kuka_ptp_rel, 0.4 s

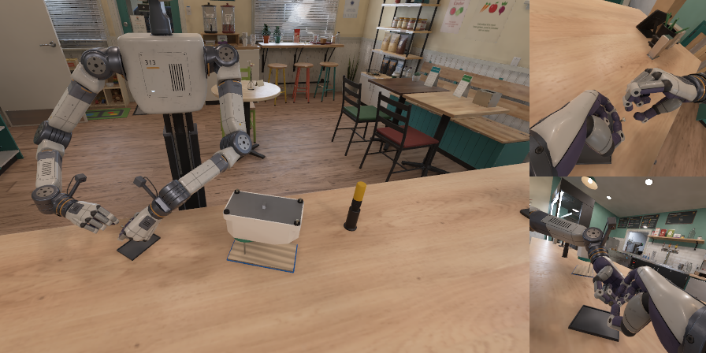R joints 3 43 -21 89 128 -44 -73, 485 -194 94, 13 69 -71, 64 49 59, 12, tips 17 28 107, 17 66 108, 6 43 74, -10 40 66, -21 39 60. L joints 37 2 -55 65 71 -52 27, 481 -178 68, -57 -60 -56, -81 49 31, 0, tips 18 -41 105, 19 -55 107, 7 -44 64, -10 -42 57, -22 -41 52. Torso joints 760. Base. Camera 1192 96 687, -81 22 -55, 25 97 2

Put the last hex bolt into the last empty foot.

R: PTP_REL {A1 -0.50, A2 -1.41, A3 0.77, A4 -0.56, A5 0.00, A6 -0.38, A7 -2.63}
R: GRIP(11.8)
L: PTP_REL {A1 -0.01, A2 0.03, A3 -0.02, A4 0.08, A5 -0.01, A6 0.00, A7 0.05}
